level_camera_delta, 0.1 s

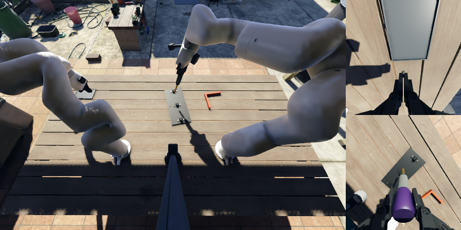R 50 479 526, -20 98 3, 58 10 81, 34. L -621 709 574, 18 98 0, 9 -2 100, 2. Camera 788, 0 89 46, 100 0 0

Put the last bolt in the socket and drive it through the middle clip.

R499487511495528508466 L553500500508538489498
